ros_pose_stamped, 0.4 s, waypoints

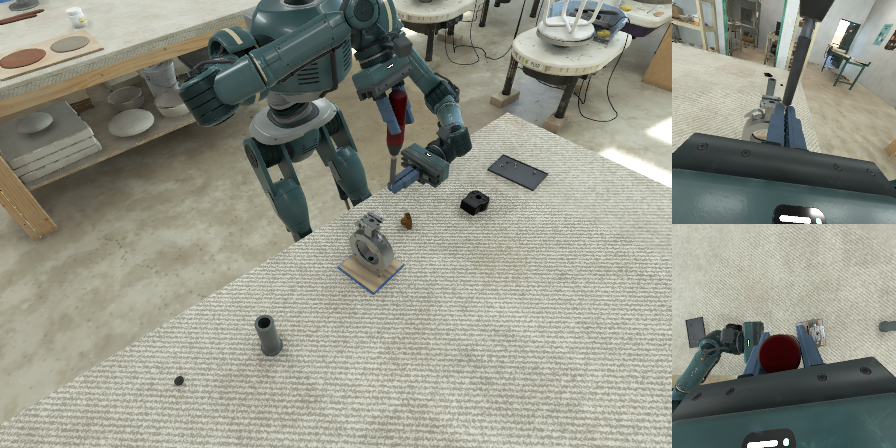R 500 -104 382, 49 8 -87, 16 -99 0, 35. L 488 -97 206, -1 -99 -11, -100 1 0, 3. Base. Camera 973 -618 836, -56 40 -73, 63 78 -5
right_pose: {position: {x: 0.4995, y: -0.1044, z: 0.3817}, orientation: {x: -0.964, y: -0.079, z: -0.254, w: 0.021}}
right_gripper: {position: 0.0349}
left_pose: {position: {x: 0.4881, y: -0.0975, z: 0.2062}, orientation: {x: 0.525, y: -0.528, z: 0.470, w: 0.474}}
left_gripper: {position: 0.0029}
base: {forward: 0.0000, left: 0.0000, turn_left: 0.000}

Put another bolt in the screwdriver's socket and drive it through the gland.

right_pose: {position: {x: 0.4990, y: -0.1034, z: 0.3779}, orientation: {x: -0.964, y: -0.080, z: -0.255, w: 0.020}}
right_gripper: {position: 0.0005}
left_pose: {position: {x: 0.4878, y: -0.0974, z: 0.2085}, orientation: {x: 0.523, y: -0.527, z: 0.472, w: 0.476}}
left_gripper: {position: 0.0035}
base: {forward: 0.0000, left: -0.0001, turn_left: 0.000}
